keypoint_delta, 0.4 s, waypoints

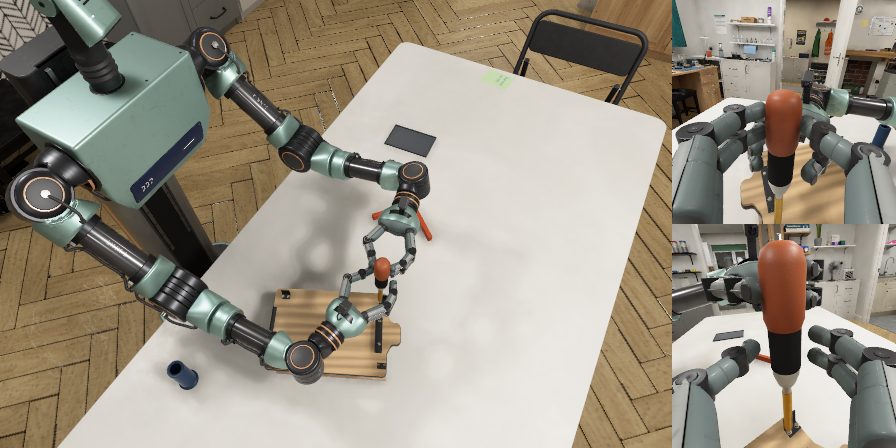R 50 870 433, 66 -1 75, 75 1 -66, 43, tips 0 -31 145, 12 30 146, -12 30 146. L 56 819 443, -37 1 -93, -93 -1 37, 27, tips 0 21 145, 12 -23 146, -12 -23 146. Base. Camera 1088, -4 83 56, 100 5 0

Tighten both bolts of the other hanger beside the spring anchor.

R500500500496500503503500497t500500500i500500500m500500500 L500499500513501495486501506t500468483i500526490m500526489
